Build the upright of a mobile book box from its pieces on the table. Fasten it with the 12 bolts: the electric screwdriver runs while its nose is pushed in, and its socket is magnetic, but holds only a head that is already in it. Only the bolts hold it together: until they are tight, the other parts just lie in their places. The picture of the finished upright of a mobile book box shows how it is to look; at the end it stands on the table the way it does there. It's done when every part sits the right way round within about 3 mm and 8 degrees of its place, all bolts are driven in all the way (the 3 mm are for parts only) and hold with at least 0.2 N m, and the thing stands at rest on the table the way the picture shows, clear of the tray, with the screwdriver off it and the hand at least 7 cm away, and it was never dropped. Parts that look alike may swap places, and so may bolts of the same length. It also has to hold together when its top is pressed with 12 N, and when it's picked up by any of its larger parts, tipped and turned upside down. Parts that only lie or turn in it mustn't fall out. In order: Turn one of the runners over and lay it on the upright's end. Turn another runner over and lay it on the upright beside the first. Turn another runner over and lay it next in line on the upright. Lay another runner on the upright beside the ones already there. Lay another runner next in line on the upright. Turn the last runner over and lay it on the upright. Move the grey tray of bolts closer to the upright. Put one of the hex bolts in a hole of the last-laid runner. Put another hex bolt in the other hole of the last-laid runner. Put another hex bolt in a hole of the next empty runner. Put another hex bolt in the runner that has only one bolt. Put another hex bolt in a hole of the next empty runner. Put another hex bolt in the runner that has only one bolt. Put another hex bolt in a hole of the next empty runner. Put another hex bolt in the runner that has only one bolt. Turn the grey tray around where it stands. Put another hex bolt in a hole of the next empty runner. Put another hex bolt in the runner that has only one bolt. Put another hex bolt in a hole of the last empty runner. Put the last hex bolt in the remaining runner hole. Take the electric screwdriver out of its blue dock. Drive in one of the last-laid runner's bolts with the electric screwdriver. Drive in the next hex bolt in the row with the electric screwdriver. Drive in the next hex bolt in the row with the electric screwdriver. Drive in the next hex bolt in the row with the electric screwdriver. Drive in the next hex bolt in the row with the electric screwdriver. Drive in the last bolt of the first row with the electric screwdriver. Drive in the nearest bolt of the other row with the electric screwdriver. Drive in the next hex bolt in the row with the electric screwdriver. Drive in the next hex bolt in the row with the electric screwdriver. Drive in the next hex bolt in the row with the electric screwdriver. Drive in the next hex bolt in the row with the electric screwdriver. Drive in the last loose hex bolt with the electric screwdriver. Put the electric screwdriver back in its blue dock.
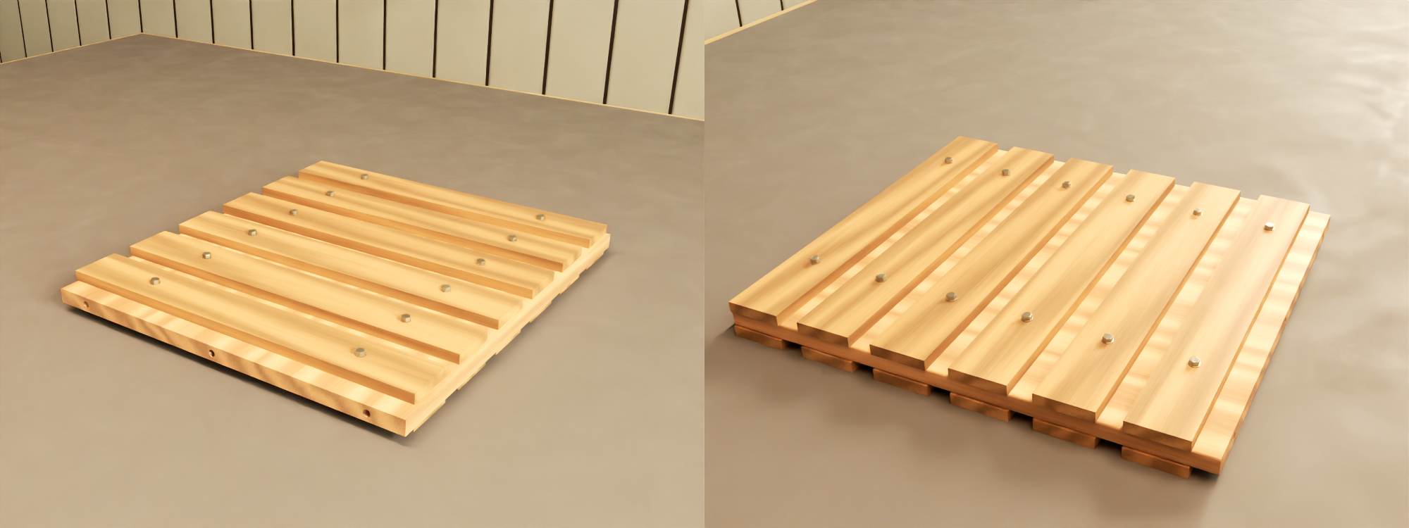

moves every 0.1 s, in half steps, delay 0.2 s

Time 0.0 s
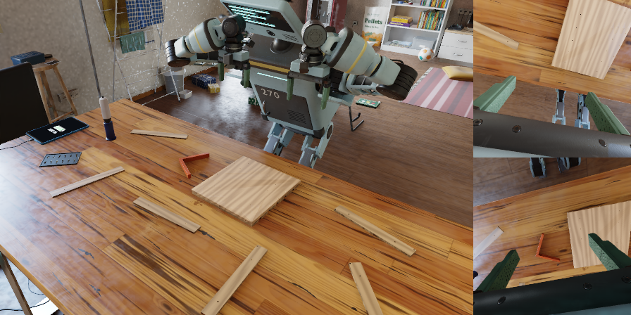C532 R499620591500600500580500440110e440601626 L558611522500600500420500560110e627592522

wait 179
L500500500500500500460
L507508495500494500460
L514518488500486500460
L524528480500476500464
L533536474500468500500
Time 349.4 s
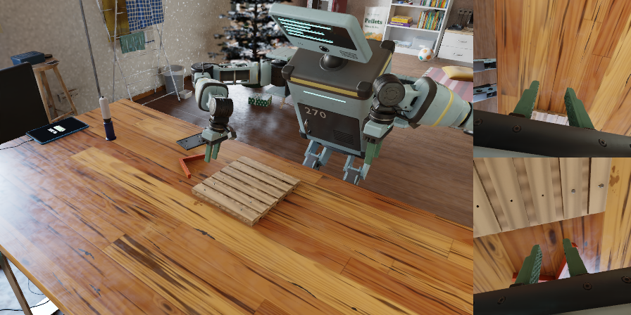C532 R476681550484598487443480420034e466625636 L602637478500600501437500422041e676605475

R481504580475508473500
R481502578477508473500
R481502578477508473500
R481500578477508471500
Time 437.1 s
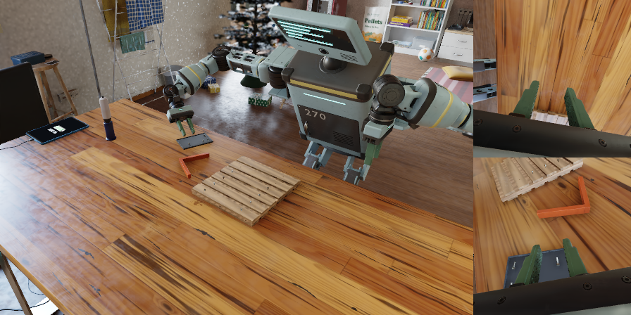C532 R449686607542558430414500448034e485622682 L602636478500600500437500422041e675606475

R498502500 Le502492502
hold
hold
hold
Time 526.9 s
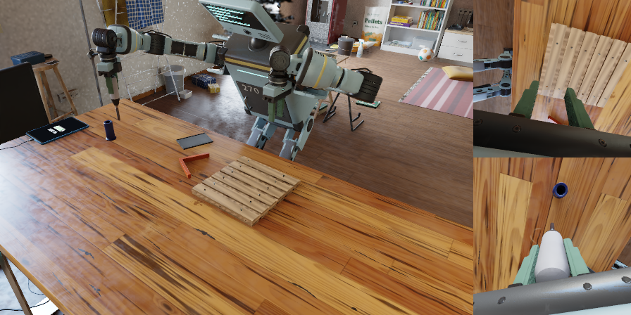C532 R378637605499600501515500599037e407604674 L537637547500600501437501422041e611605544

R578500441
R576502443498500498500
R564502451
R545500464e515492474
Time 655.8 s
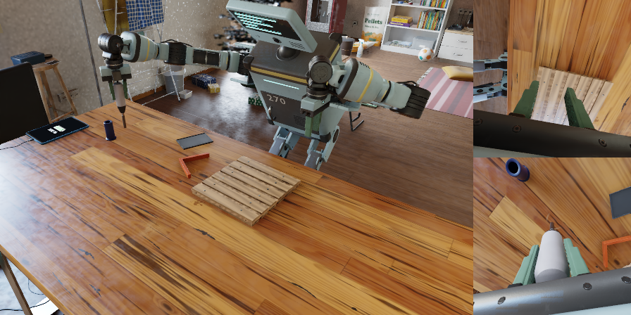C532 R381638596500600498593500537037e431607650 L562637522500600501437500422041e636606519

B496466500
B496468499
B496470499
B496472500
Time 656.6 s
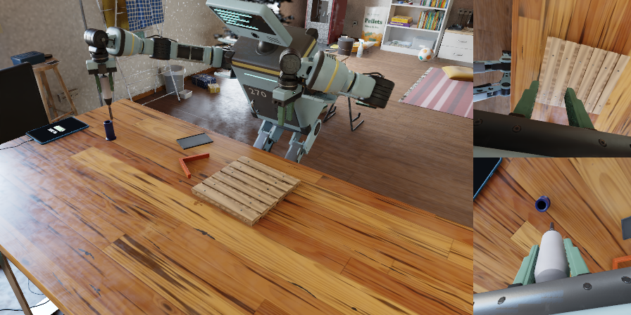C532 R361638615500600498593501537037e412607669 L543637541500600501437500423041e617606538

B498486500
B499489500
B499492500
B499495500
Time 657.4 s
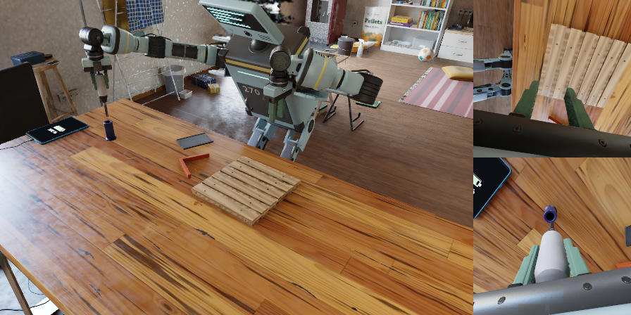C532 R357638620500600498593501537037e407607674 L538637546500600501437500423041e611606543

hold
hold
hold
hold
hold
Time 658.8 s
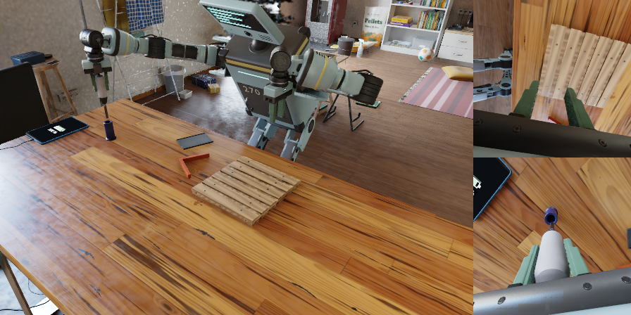C532 R355643622501600499593500537037e406610677 L538637546500600501437500423041e611606543

R500548500
R502550500
R502550500
R500544500
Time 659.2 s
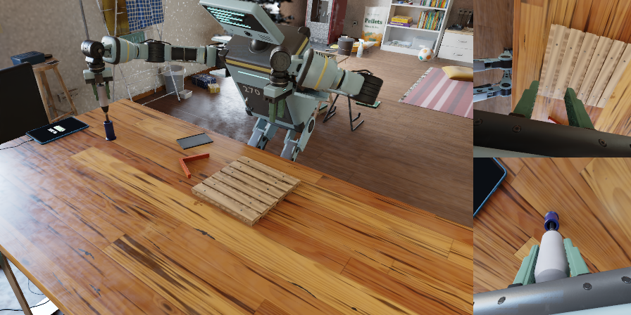C532 R355656623501600499593500537037e404616680 L538637546500600501437500423041e611606543

R500538500
R502528498
R502516500
R500508500
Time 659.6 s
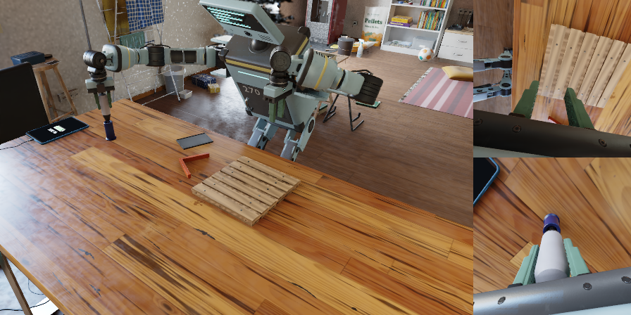C532 R355663623501600499593499537037e404620681 L538637546500600501437500423041e611606543

R500506500
R502506500
R502506502
R502506500
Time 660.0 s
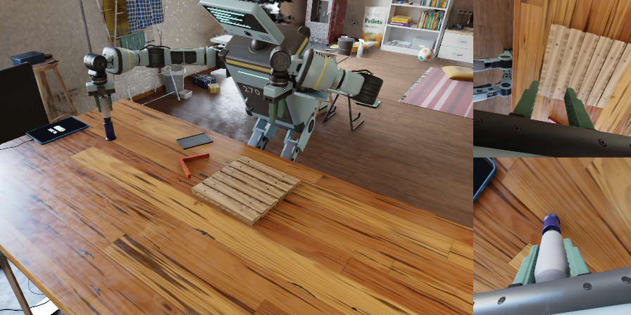C532 R355665623501600499593500537037e403621682 L538637546500600501437500423041e611606543

hold
R502500500
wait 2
R502502500500500498525
hold
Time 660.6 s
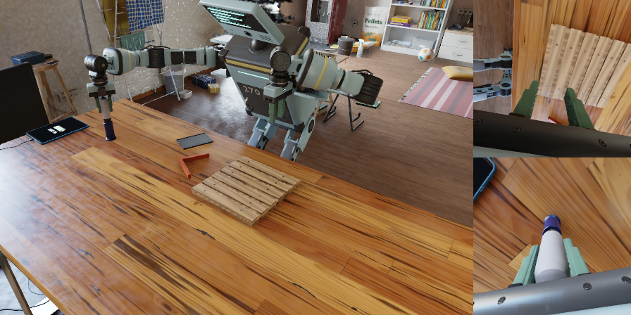C532 R355666623500600499593500537037e403622682 L538637546500600501437500423041e611606543

hold
R500500500500500500500
hold
hold
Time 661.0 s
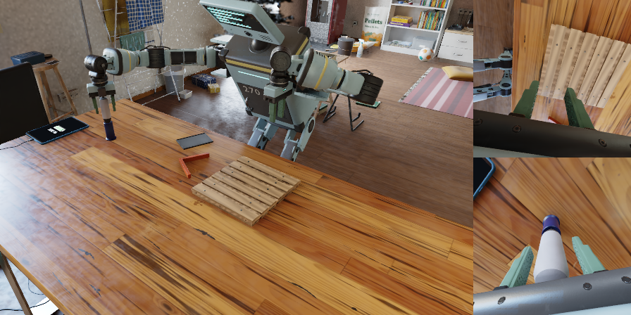C532 R355666623501600499593500537062e403622682 L538637546500600501437500423041e611606543

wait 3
R500498500
R500484500
R502464500
R502440502
R500426502
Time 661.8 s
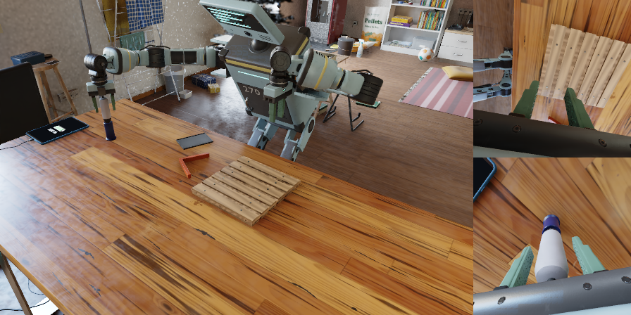C532 R355663623501600499593500537062e403620682 L538637546500600501437500423041e611606543

R500420500
R500422498
R498436500
R498454500
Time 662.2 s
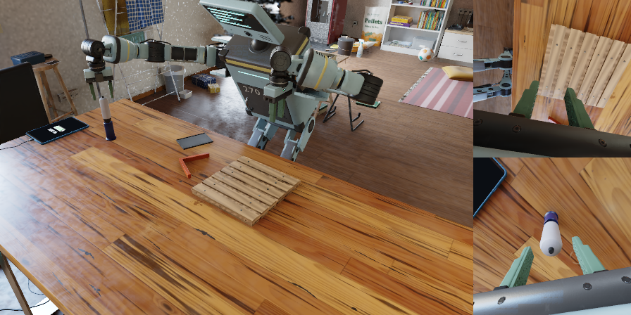C532 R355646623501600499593500537062e405612678 L538637546500600501437500423041e611606543

R498476500
hold
R500500500
hold
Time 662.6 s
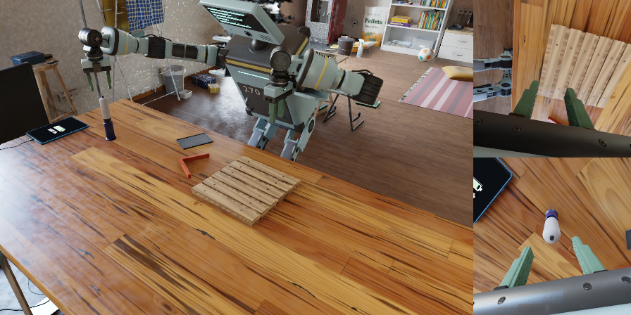C532 R355640623501600499593500537062e406609675 L538637546500600501437500423041e611606543

hold
hold
hold
hold
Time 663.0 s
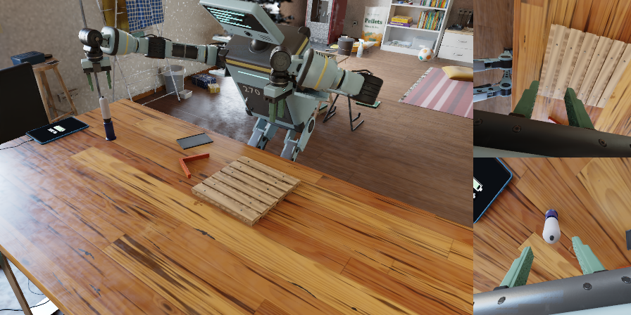C532 R355640623501600499593500537062e406609675 L538637546500600501437500423041e611606543

hold
hold
hold
hold
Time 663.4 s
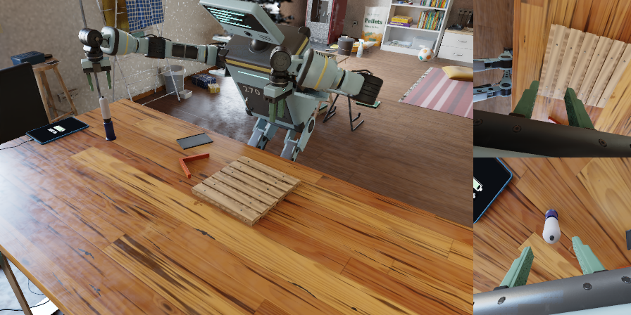C532 R355640623501600499593500537062e406609675 L538637546500600501437500423041e611606543

done
